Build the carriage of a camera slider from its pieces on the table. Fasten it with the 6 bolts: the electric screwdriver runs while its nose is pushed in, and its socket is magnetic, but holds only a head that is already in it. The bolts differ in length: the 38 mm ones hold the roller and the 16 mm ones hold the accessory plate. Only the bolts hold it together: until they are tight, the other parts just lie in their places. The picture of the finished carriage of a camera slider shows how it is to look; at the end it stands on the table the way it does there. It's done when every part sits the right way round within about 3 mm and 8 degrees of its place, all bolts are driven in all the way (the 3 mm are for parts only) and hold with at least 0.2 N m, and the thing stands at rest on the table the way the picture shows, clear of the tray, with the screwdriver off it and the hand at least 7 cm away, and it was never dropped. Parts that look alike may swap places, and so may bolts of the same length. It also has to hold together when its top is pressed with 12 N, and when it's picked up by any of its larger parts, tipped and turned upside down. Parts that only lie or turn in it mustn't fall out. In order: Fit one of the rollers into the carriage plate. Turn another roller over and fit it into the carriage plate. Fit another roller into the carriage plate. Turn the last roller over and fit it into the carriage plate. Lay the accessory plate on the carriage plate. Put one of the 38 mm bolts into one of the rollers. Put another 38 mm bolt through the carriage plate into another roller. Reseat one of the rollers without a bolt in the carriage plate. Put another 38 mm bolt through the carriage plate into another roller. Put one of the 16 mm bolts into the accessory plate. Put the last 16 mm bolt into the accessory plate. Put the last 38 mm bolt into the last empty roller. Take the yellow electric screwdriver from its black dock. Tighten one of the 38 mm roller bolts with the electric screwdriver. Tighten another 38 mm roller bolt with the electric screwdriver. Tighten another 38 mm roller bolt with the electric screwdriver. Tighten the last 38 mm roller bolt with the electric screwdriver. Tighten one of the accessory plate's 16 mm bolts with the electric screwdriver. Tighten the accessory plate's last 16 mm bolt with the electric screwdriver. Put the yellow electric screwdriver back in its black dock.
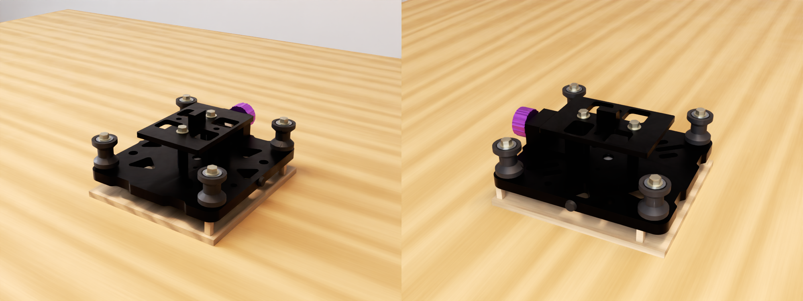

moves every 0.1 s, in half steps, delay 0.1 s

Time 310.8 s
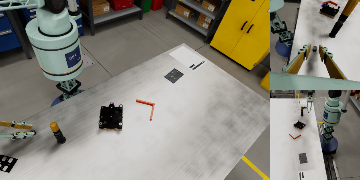C550 R373741364562572531547497412040e328563351

R500522500
R500514500
R500508500
hold
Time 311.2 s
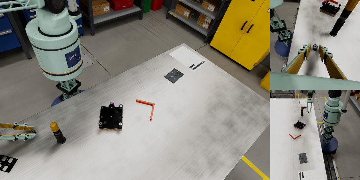C550 R373745364562572531547497412040e327568350

R500502500500500500470
hold
hold
hold
